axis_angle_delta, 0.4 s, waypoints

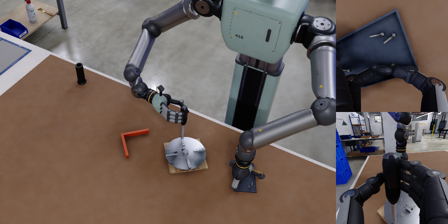R 406 -164 193, 11 99 -3, 99 -11 3, 23, tips 0 -21 144, 23 20 147, 0 20 146, -23 19 147. L 488 156 4, -4 1 -100, 100 -6 -4, 0, tips 0 9 128, 23 -96 135, 0 -6 130, -23 -99 132. Base. Camera 1499 333 1477, -61 -32 -73, -48 88 2

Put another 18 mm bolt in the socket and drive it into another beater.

right position: -0.1 -0.1 -0.4; rotation: -0.69 0.68 -0.24 0.4; gripper: 0.8; thumb: 0.0 2.6 -1.2; index: 0.0 -1.7 -0.6; middle: 0.0 -1.5 -0.5; ring: 0.0 -1.6 -0.6
left position: 0.0 0.0 0.0; rotation: 0.02 -0.03 -1.00 0.1; thumb: 0.0 -0.2 -0.1; index: 0.0 0.5 0.4; middle: 0.0 0.4 -0.2; ring: 0.0 0.6 0.5
base: 0.0 0.0 0.0
